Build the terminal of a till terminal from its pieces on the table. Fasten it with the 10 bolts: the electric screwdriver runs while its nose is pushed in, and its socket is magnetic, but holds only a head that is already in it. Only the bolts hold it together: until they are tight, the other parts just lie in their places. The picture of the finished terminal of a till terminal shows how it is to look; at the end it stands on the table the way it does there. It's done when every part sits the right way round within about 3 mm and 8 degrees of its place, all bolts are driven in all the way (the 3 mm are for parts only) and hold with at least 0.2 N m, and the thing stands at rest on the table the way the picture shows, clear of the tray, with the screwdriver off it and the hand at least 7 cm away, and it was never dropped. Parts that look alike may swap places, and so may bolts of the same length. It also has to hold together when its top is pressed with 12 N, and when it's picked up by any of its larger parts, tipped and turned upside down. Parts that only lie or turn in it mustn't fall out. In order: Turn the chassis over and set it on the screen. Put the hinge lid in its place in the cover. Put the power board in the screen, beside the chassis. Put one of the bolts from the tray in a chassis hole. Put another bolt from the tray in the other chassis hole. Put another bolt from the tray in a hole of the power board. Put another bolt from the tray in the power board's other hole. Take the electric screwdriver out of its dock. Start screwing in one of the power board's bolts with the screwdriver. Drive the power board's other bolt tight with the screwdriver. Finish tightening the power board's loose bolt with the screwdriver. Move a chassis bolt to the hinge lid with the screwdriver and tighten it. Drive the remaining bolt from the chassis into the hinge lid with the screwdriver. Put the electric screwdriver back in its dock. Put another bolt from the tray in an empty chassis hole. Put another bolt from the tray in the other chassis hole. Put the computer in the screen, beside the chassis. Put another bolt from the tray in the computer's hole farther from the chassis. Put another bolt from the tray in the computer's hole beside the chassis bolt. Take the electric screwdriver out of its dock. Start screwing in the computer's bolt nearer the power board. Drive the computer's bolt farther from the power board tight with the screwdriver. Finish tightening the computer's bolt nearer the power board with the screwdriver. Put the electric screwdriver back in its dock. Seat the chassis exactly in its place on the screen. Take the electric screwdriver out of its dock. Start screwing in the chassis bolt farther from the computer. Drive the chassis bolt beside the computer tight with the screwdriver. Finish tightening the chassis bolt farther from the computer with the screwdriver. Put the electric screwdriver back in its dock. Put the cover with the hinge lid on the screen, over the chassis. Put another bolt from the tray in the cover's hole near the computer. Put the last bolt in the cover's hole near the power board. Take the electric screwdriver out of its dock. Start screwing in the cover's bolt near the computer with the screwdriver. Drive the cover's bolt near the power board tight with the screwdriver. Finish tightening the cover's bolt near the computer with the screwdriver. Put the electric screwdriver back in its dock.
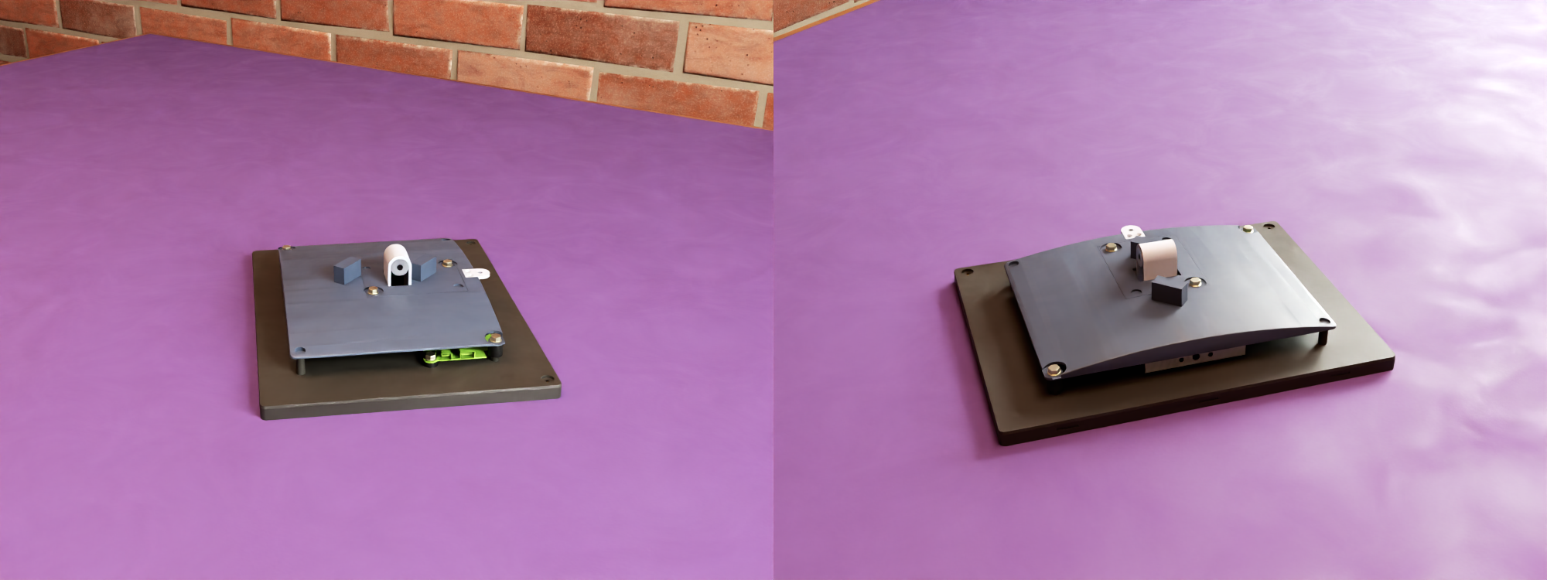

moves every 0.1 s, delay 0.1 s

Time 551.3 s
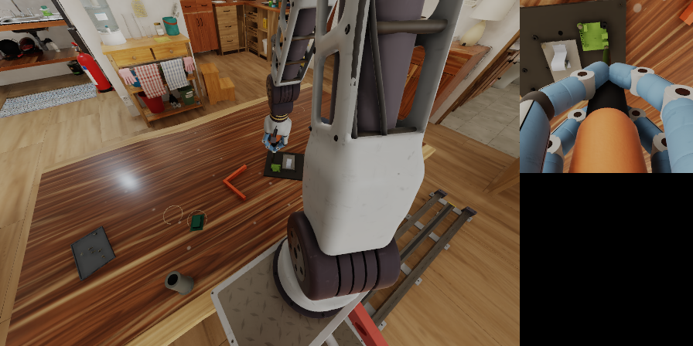C550 R514615385500598521402495521000t520496646i518509646m482507646r482494646e521476319 E466550

R501500499
hold
hold
hold
hold
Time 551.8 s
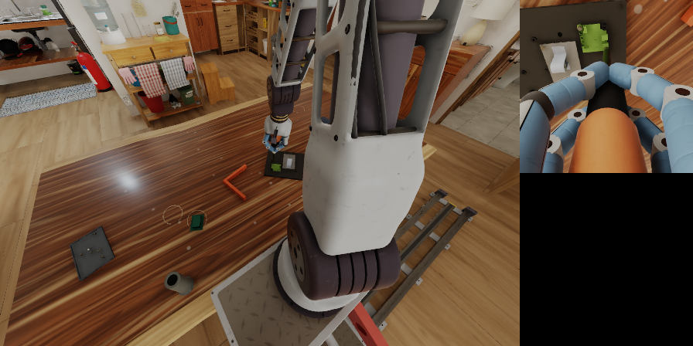C550 R514615386500598521402495521000t520496646i518509646m482507646r482494646e521476320 E466550

hold
hold
hold
hold
hold
hold
hold
hold
R501499500
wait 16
R500500500
R500501500
R500501500
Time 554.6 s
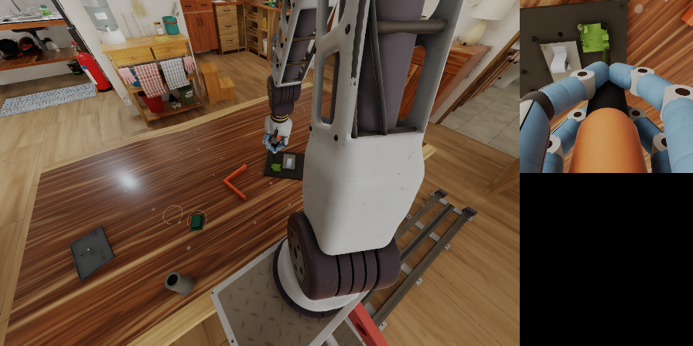C550 R514615386500598521402495521000t520496646i518509646m482507646r482494646e521476320 E466550

hold
hold
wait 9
R500499499501500500500
R500499498
